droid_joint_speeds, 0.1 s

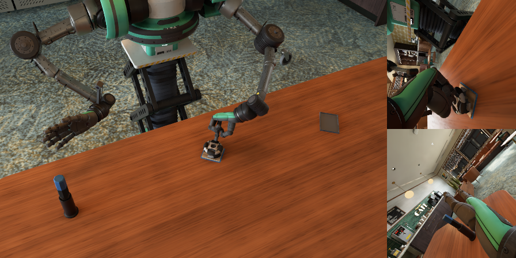R joints -5 83 -46 128 135 104 33, 375 -441 963, 98 -17 5, -17 -98 8, 49, tips 69 88 86, 34 146 93, 5 157 98, -23 148 93, -49 124 82. L joints 62 34 -77 78 -68 76 39, 441 39 816, 20 -51 -84, 95 30 4, 0, tips 21 -44 81, 17 -47 124, 7 -44 74, -10 -40 66, -23 -39 60. Torso joints 279. Base. Camera 1259 -471 1810, -64 32 -70, 44 90 2

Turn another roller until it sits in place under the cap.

[0.00, 0.00, 0.00, 0.00, 0.00, 0.00, 0.00, 0.50, 0.000, 0.000, 0.000, 0.000, 0.000, 0.000, 0.000, 0.000, 0.000, 0.000, 0.000, 0.000, 0.000, 0.000, 0.000, 0.00, 0.00, 0.00, 0.00, 0.00, 0.00, 0.00, 1.00, 0.000, 0.000, 0.000, -0.011, -0.005, -0.005, 0.000, 0.000, 0.000, 0.000, 0.000, 0.000, 0.000, 0.000, 0.000, 0.000, 0.000, 0.000, 0.00]
